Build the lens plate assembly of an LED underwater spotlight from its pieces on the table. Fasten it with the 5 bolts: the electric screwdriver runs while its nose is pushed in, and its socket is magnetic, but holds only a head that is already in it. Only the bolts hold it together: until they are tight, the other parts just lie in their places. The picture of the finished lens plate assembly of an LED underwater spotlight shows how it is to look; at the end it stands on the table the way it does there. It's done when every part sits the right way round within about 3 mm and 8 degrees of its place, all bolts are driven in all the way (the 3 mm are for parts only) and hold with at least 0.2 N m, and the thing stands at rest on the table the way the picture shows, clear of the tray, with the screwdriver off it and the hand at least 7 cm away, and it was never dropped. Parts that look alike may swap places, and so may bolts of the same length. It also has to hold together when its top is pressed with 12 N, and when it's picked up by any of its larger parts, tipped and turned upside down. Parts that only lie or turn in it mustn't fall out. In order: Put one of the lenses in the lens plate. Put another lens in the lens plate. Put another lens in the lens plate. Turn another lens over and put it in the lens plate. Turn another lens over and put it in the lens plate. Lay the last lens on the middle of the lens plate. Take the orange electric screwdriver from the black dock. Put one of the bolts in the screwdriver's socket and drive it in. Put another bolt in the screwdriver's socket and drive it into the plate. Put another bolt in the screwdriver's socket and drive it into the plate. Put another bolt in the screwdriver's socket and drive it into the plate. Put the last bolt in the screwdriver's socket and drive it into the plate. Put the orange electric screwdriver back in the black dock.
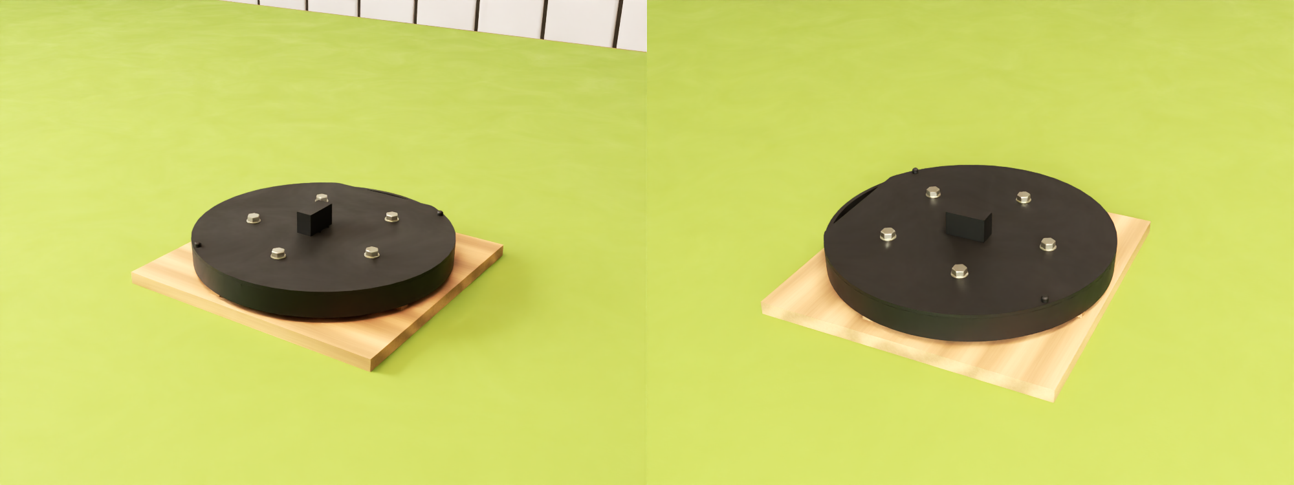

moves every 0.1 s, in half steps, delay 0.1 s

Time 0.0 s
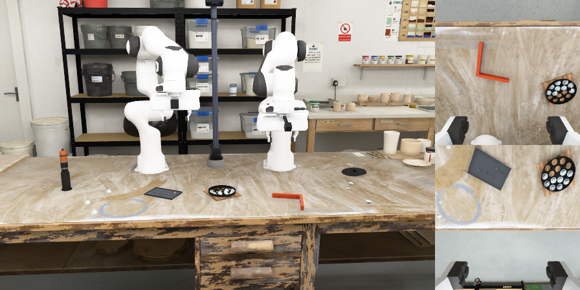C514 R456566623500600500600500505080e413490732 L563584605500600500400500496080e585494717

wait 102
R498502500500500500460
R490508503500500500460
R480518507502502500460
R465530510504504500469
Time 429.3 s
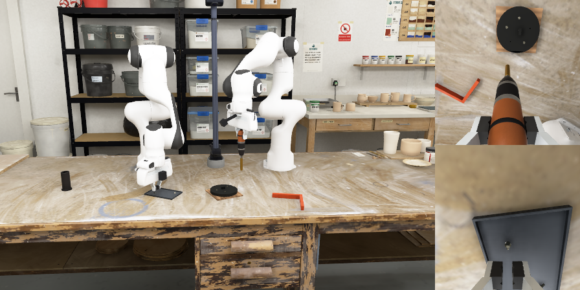C514 R429649644499600500555501584009e422501696 L526590646501600500455501589032e580490742

hold
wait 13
R502504500
R504508500
R504510500
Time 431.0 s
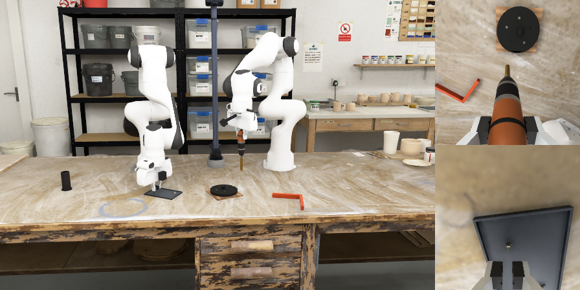C514 R429649644499600500555501584009e422501695 L526590646501600500455501589032e580490742

R502510500
R500510500
R500510500
R500506500
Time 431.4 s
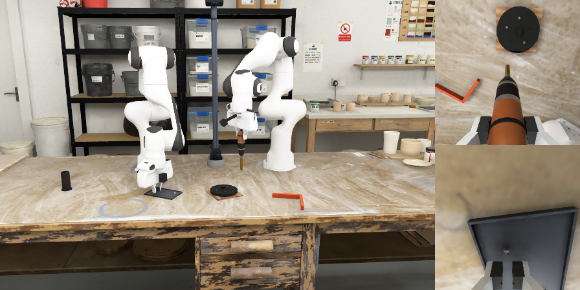C514 R430652644499600500555500584009e423503693 L526590646501600500455501589032e580490742

R500506500
hold
R500504500
R500502500
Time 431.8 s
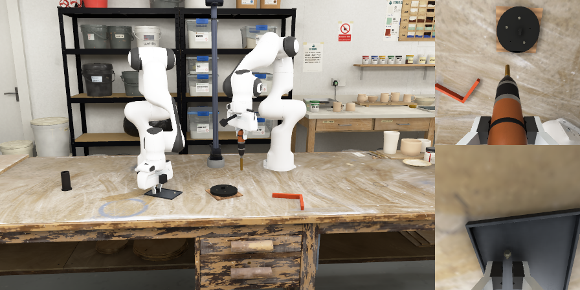C514 R430653644499600500555501584009e423504692 L526590646501600500455501589032e580490742

R500504500
R500504500
hold
hold
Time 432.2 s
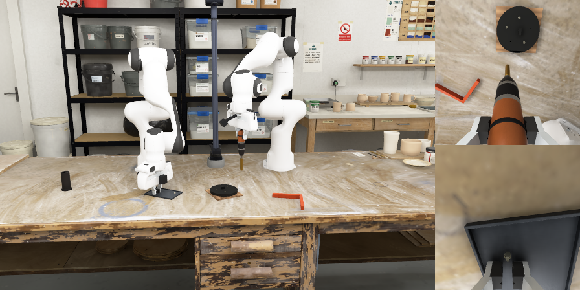C514 R430653644499600500555501584009e423504691 L526590646501600500455501589032e580490742

hold
R502502500
hold
hold
R500502500
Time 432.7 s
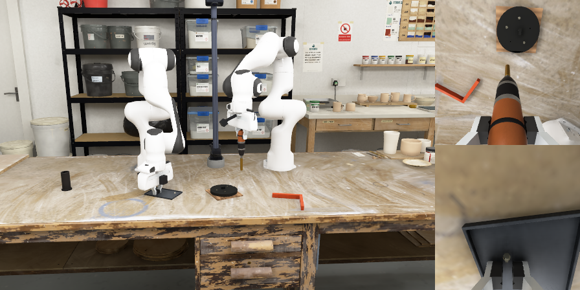C514 R430654644499600500555501584009e424504690 L526590646501600500455501589032e580490742

hold
R500502500
R500504500
hold
hold
R500500500
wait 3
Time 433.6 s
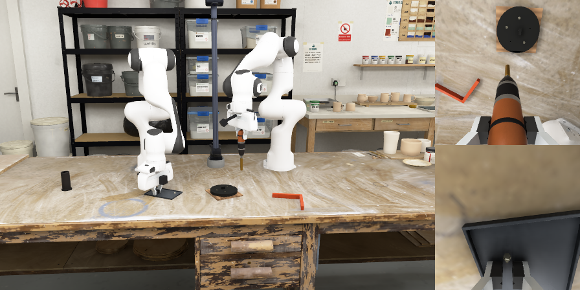C514 R430654644499600500555501584009e424505690 L526590646501600500455501589032e580490742

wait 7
R498500500
R498500502
R498500502
R498498500
hold
R498498500
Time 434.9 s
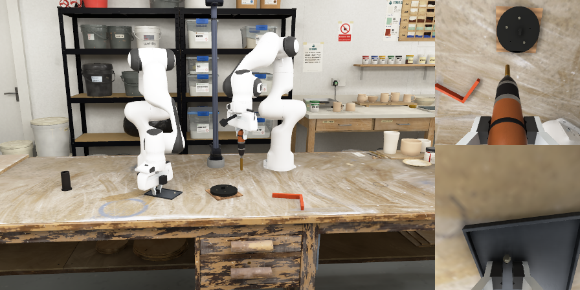C514 R429654644499600500555501584009e423504690 L526590646501600500455501589032e580490742

hold
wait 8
R502500498
hold
hold
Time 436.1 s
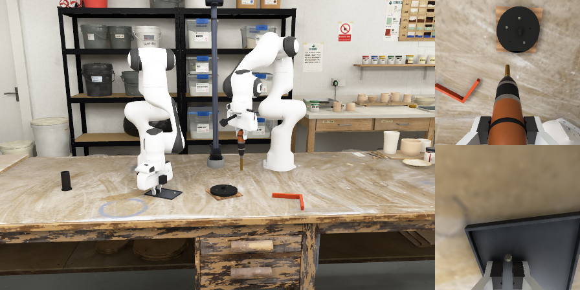C514 R429654643499600500555501584009e423504691 L526590646501600500455501589032e580490742

R500500500
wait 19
R500500500500500500491
hold
hold
hold
hold
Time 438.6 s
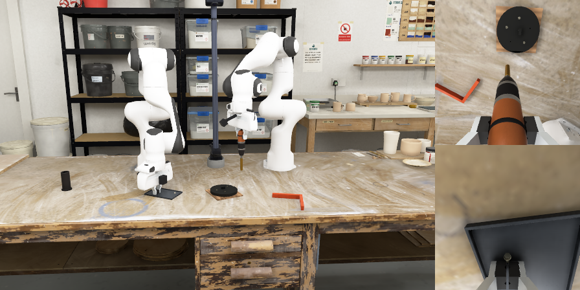C514 R429654643499600500555501584002e423504691 L526590646501600500455501589032e580490742

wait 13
R500494502
R500486504
R500466502500502500500
R502448500500506500500
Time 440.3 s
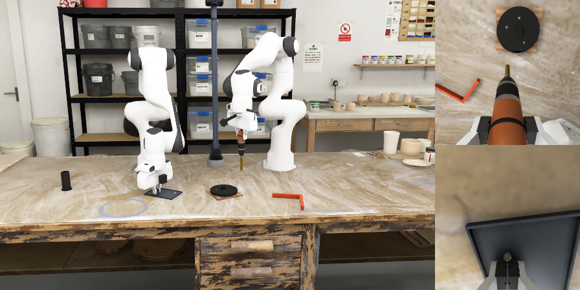C514 R429652644499600500555501584002e423503692 L526590646501600500455501589032e580490742

R508446497500520500500
R514462499502536502500
R518480497504548502500
R520490495504552502500
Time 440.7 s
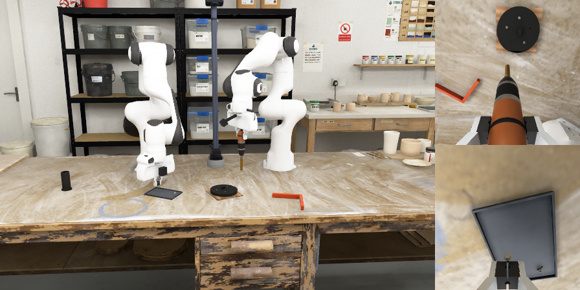C514 R431643644499600500566501575002e422498702 L526590646501600500455501589032e580490742

R520496493504552502500
R522498493506552502500
R522498493508552503500
R522496493508552503500
